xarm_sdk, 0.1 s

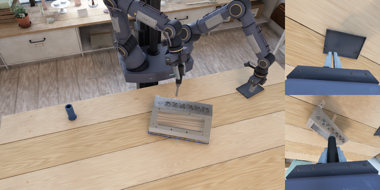R 456 -20 311, 34 15 -93, -39 92 1, 28. L 437 474 48, 0 0 -100, -38 93 0, 6. Base. Camera 1204 -411 1092, -64 17 -75, 27 96 -1
right.set_servo_cartesian([456.1, -20.1, 310.8, 179.7, 22.0, -157.5])
right.set_gripper_position(216)
left.set_servo_cartesian([437.4, 474.4, 47.9, 180.0, 0.0, -157.7])
left.set_gripper_position(46)
base.move(0.0, 0.0, 0.0)

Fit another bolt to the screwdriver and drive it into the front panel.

right.set_servo_cartesian([456.0, -20.0, 311.6, 179.7, 22.0, -157.5])
right.set_gripper_position(0)
left.set_servo_cartesian([428.0, 499.8, 57.8, 180.0, -0.1, -138.2])
left.set_gripper_position(62)
base.move(0.0, 0.1, 0.0)
